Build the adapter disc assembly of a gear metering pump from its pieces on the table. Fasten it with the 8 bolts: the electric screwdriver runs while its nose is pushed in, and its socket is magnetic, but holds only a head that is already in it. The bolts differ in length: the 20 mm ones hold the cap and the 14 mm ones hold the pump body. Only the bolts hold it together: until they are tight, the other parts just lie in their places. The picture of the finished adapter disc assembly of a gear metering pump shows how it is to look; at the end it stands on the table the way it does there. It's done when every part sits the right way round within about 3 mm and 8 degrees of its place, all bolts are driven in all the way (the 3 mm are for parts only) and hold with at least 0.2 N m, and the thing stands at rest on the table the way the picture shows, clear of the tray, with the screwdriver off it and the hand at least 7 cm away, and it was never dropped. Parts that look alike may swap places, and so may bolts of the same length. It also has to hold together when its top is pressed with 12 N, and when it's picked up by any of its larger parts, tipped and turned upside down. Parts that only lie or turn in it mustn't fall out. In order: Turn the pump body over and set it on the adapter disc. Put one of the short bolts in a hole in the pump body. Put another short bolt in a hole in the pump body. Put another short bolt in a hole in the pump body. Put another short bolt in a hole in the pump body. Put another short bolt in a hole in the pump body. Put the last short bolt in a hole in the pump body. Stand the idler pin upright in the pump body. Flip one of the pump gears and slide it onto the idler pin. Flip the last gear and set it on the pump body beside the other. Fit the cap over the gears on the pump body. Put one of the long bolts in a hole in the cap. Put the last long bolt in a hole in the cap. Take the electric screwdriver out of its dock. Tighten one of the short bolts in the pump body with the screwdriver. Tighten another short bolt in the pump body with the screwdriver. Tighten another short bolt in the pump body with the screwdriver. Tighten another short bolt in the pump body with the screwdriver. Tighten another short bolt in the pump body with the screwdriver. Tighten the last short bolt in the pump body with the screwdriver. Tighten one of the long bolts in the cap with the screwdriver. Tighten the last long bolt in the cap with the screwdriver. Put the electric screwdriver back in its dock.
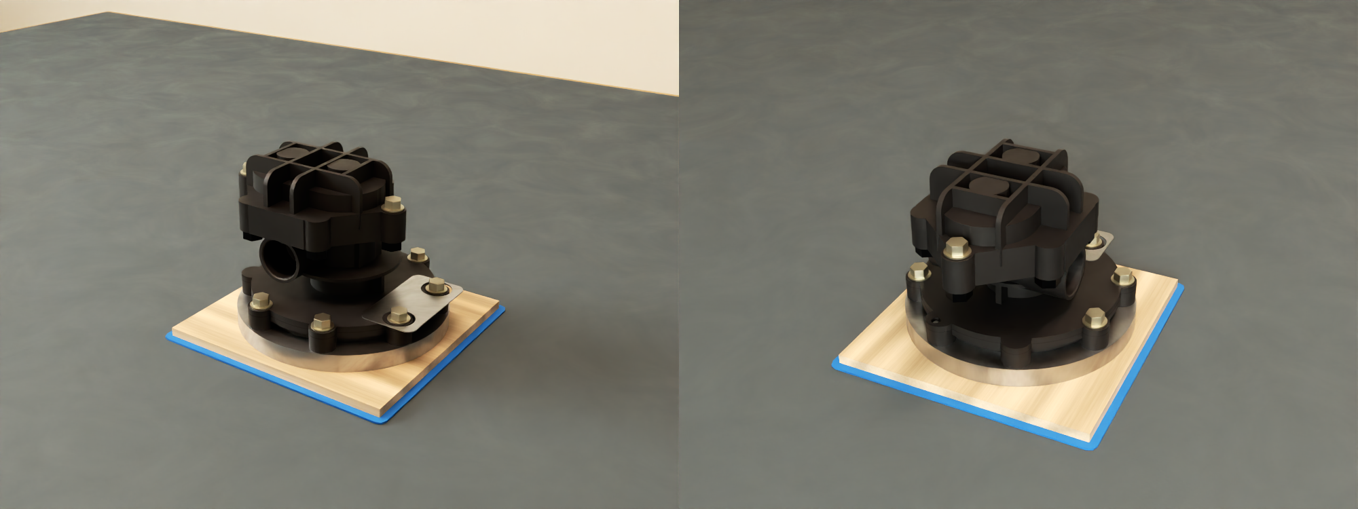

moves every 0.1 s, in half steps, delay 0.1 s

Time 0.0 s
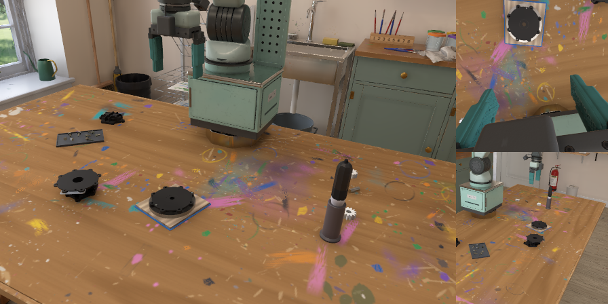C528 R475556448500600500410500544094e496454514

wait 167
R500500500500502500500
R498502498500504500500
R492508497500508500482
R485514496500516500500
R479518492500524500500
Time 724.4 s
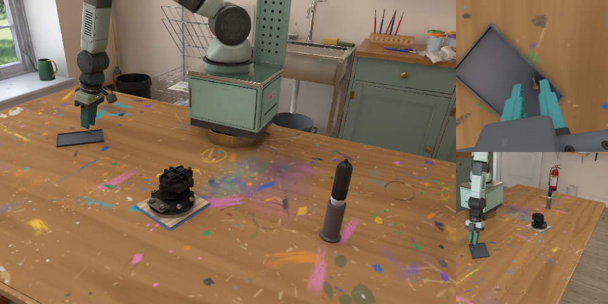C528 R386627532476597506527500596021e428494525

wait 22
R500500500500500502500
R500500500503500506495
R498500502506502513500
R496502502506502521500
R494502505509502527500
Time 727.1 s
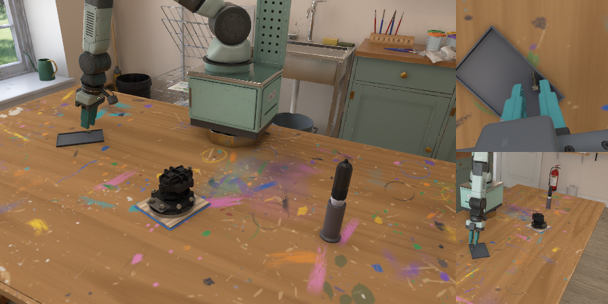C528 R386627532471595508527500596017e427494526

R494502505509502531500
R494502503509504531500
R494506503507504529500
R496510502506502521500e482532504
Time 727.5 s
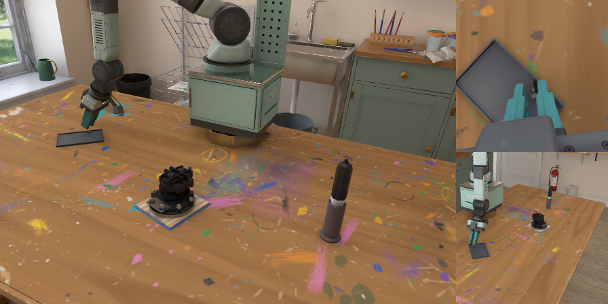C528 R384628533451586516530499596016e425497528

R498514502504500514500
R498518500503500508500
R500518500
R500510500
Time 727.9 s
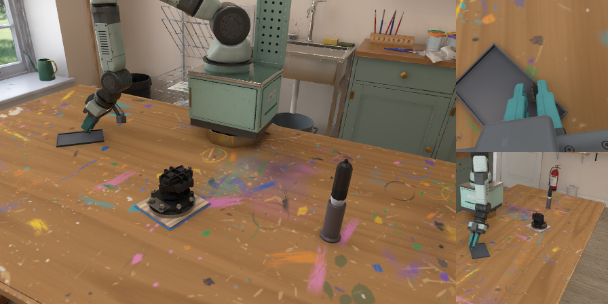C528 R384631534442579519530500595016e422503528

R500506502
hold
hold
R500498500500500500484
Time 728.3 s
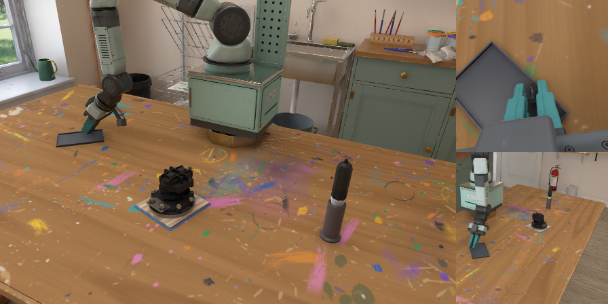C528 R384633534442579519530500595016e421505528

hold
hold
hold
hold
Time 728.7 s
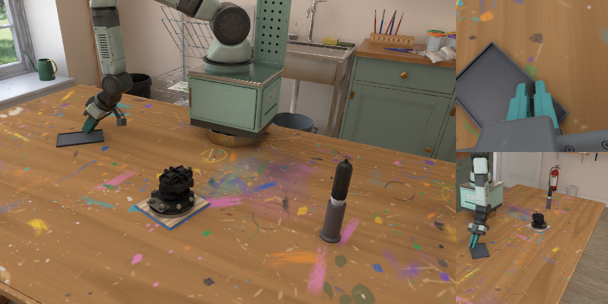C528 R384632534442579519530500595011e421505528

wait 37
R500498500
R500496498
R505488493500498498500
R511482487501498494500
R522476478503496490500
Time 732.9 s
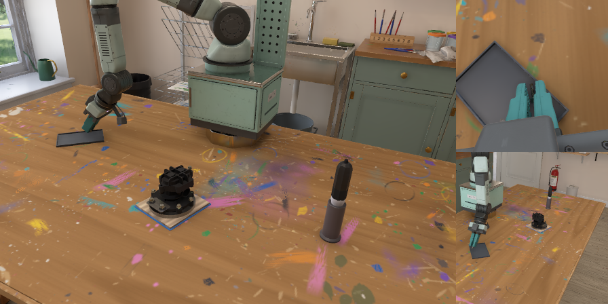C528 R385630533443580519530499596011e422503527

R533472466504492483500
R545472455503490475500
R558472443505488469500
R566476440504486467500
